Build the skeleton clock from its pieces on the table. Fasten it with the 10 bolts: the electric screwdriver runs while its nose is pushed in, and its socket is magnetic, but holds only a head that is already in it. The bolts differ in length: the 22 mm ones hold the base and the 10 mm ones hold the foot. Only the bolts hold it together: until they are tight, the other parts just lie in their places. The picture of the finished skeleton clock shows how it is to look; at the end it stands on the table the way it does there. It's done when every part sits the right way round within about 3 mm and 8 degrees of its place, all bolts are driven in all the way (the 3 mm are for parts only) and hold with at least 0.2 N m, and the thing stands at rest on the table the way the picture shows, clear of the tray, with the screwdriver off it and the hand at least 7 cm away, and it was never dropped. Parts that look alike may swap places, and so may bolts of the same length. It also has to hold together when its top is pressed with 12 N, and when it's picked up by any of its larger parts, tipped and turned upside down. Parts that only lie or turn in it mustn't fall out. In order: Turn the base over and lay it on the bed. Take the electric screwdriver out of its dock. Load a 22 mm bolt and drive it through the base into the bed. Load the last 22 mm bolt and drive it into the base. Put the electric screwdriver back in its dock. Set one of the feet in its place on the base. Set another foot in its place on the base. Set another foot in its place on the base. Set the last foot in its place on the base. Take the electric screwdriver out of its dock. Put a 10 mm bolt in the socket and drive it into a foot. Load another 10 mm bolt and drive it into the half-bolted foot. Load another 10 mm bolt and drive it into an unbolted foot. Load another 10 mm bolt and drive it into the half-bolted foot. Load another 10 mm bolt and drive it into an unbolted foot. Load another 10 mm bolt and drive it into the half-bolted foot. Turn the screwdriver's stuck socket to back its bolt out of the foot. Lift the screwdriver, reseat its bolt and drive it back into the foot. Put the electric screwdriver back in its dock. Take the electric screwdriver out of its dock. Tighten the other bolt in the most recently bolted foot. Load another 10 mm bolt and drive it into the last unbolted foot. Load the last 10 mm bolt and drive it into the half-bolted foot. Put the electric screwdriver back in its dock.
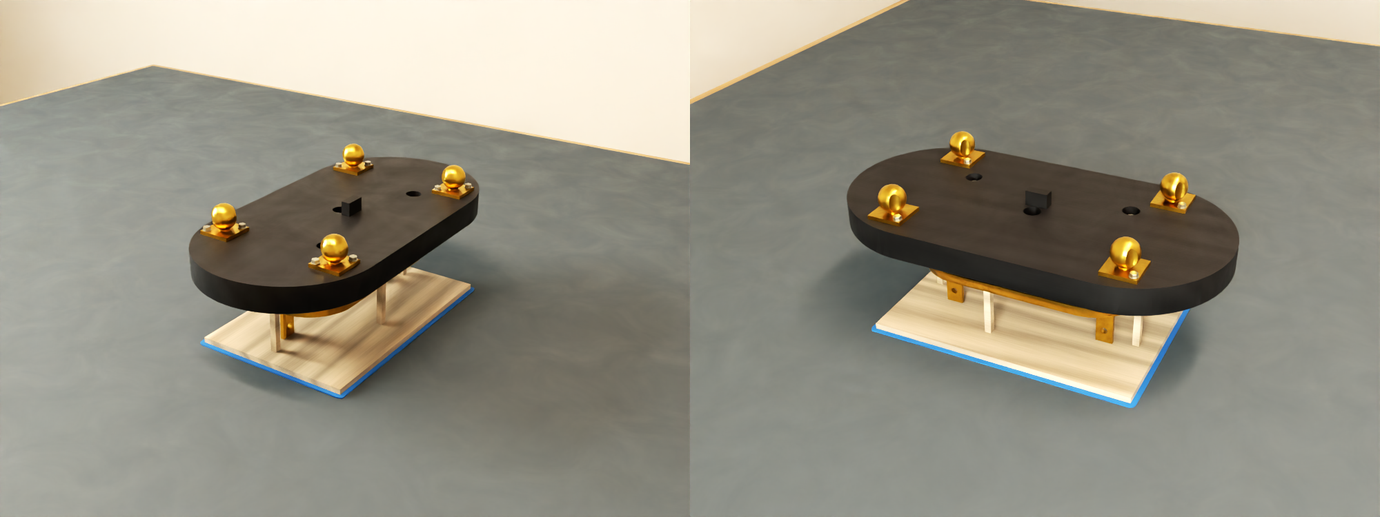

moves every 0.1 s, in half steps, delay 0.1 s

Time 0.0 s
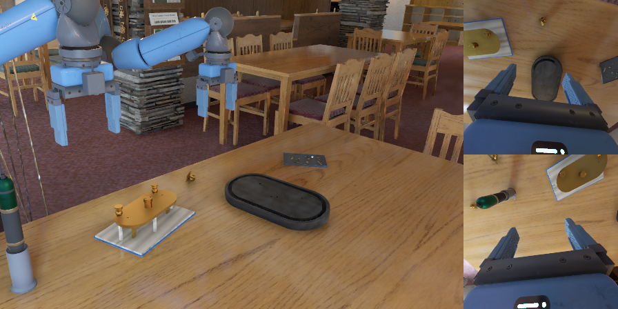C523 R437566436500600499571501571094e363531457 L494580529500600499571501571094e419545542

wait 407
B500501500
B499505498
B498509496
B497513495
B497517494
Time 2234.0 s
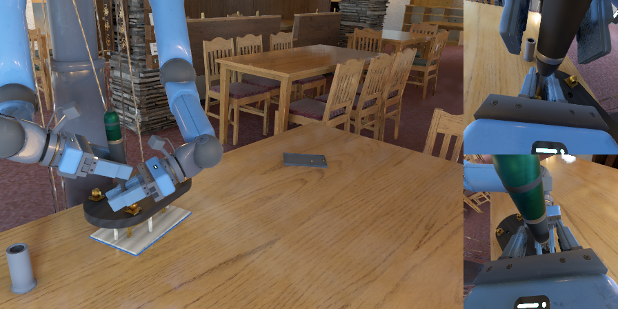C523 R448587452580541543545505411059e373570501 L439607449414538465460494592022e466559541

hold
hold
hold
hold
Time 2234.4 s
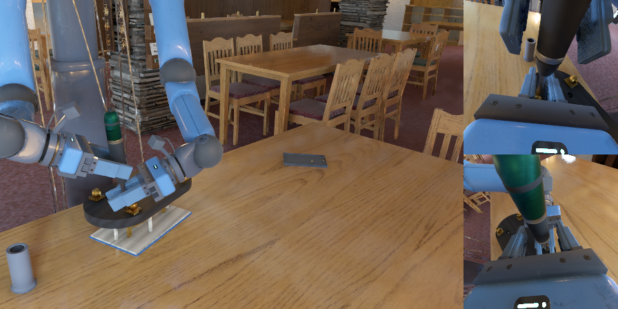C523 R448587452580541543545505411059e373570501 L439607449414538465460494592022e466559541

L500498500500500500478
hold
hold
hold
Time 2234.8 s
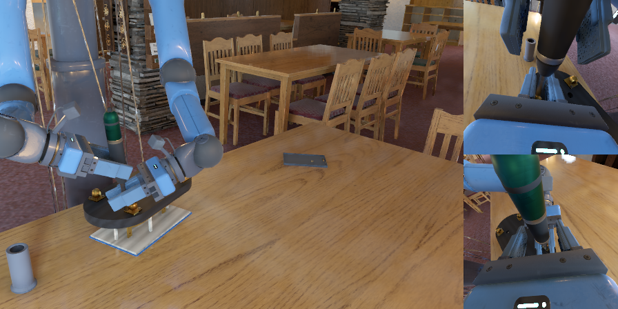C523 R448587452580541543545505411059e373570501 L439607449414538465460494592022e466559541

hold
hold
hold
hold
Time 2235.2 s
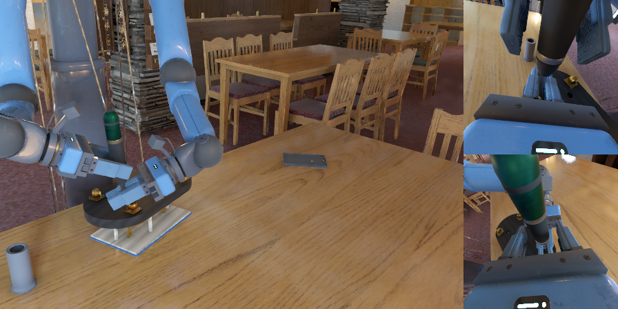C523 R448587452580541543545505411059e373570501 L439607450414538465460494592014e466559541

hold
hold
hold
L500500500498496500500
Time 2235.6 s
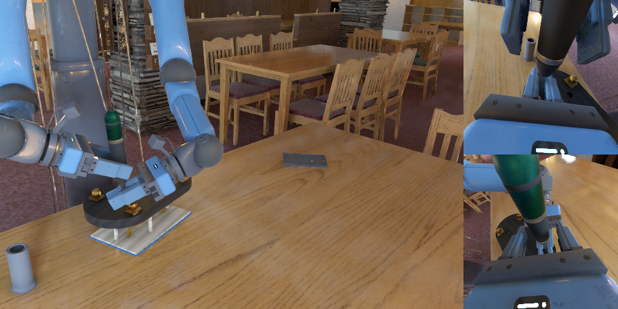C523 R448587452580541543545505411059e373570501 L439607450414538465460494591014e466559542

L500500498498492500500
L501500496498488500500
L501500496498486500500
L501500496498486500500
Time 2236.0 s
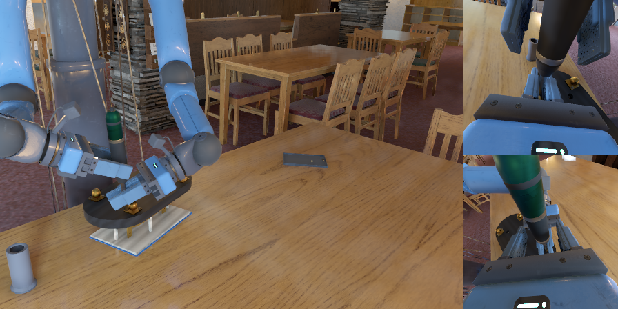C523 R448587452580541543545505411059e373570501 L440607449417538459454494589014e465561545

L501500496500486500500
L501500496500486500500
L501500496500486500500
R500500500 L501500496498486500500
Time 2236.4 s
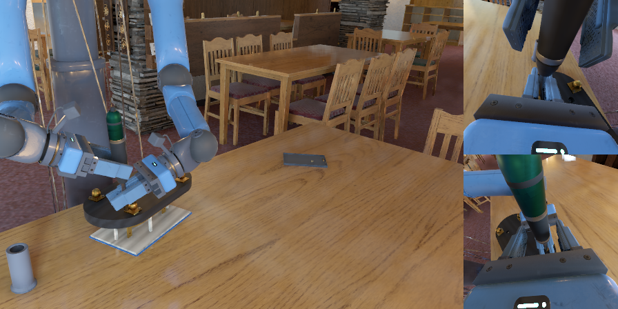C523 R448587452580541543545505411059e373570501 L440607448422538451445494583014e463564550

L502500498498486500500
L501500496498486500500
L501500496498486500500
L501500496498486500500
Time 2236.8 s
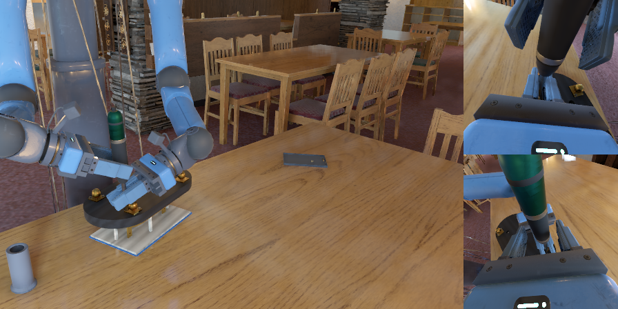C523 R448587452580541543545505411059e373570501 L441607448428538443436495577014e461567555

L501500496500488500500
L501500496500488498500
L501500496498486500500
L502500498498486500500
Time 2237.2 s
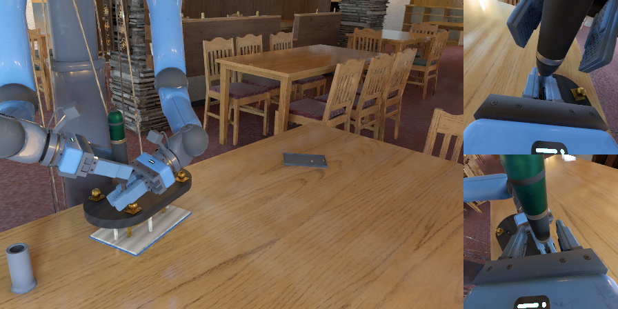C523 R448587452580541543545505411059e373570501 L441607447434539436429495570014e459569559

L502502498498486500500
L502502498500486500500
L502502498500486500500
L502502498500488500500
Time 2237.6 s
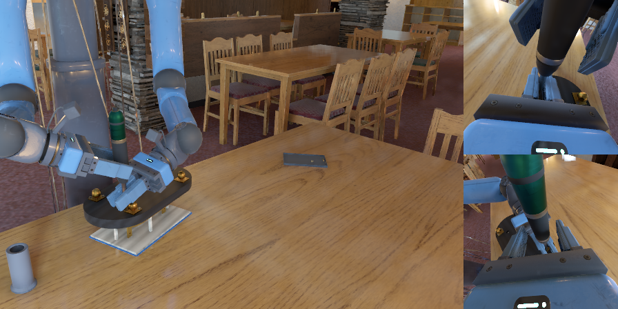C523 R448587452580541543545505411059e373570501 L442607447441539429422495562014e457570564

L502502498500488500500
L502502498500486500500
L502502498498486500500
L501502496498486500500
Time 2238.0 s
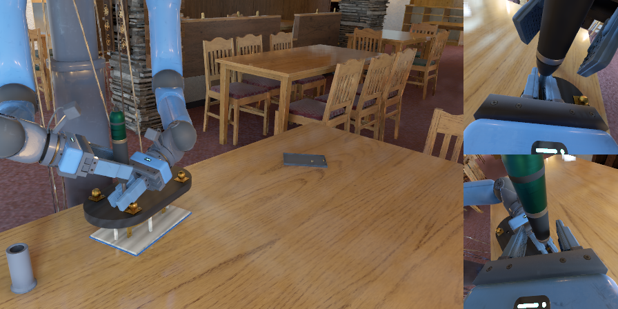C523 R448587452580541543545505411059e373570501 L443607447449539423416495554014e456571568

L501500496500486500500
L502500498500486500500
L502500498500488500500
L502500498500490500500
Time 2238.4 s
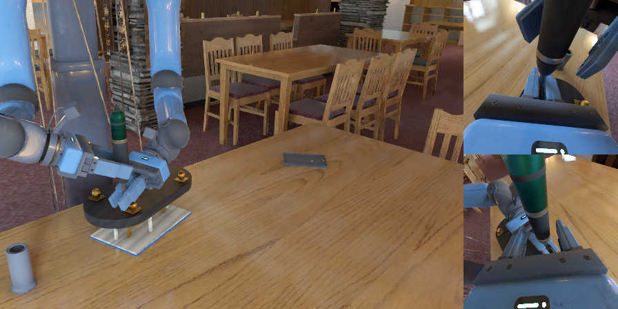C523 R448587452580541543545505411059e373570501 L444607446457539418411495544014e454572571

hold
L498500498498500500500
hold
hold
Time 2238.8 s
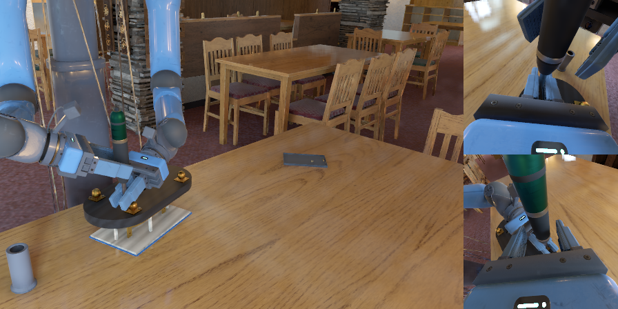C523 R448587452580541543545505411059e373570501 L444607446460539417409496542014e454573572

hold
hold
hold
hold
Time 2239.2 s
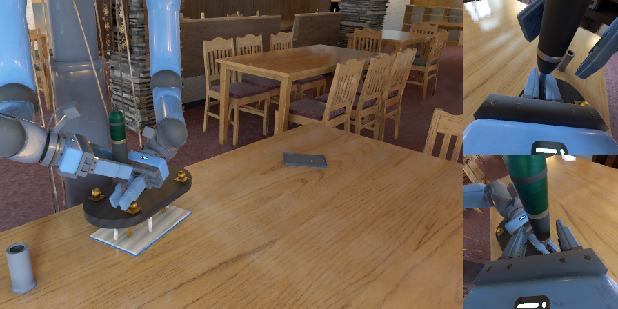C523 R448587452580541543545505411059e373570501 L444607447460539417409496542014e454573573

hold
hold
hold
hold
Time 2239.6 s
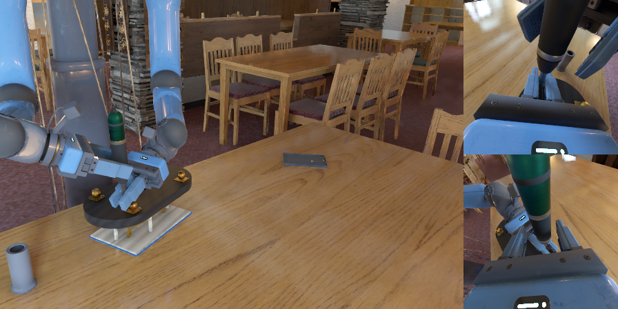C523 R448587452580541543545505411059e373570501 L444607446460539417409496542014e454573572

hold
hold
hold
hold
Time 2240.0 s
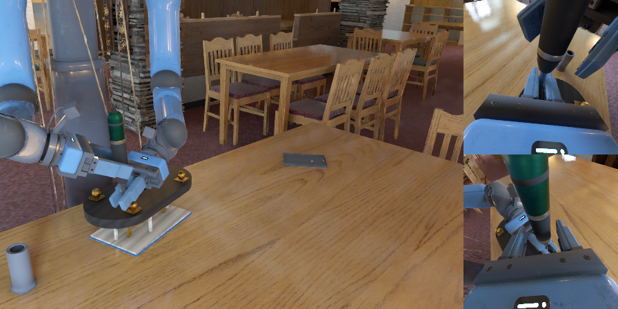C523 R448587452580541543545505411059e373570501 L444607446460539417409496542014e454573573

hold
hold
hold
hold
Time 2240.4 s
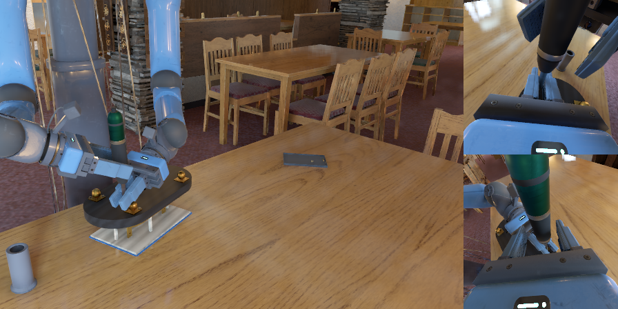C523 R448587452580541543545505411059e373570501 L444607447460539417409496542014e454573573

hold
hold
hold
hold
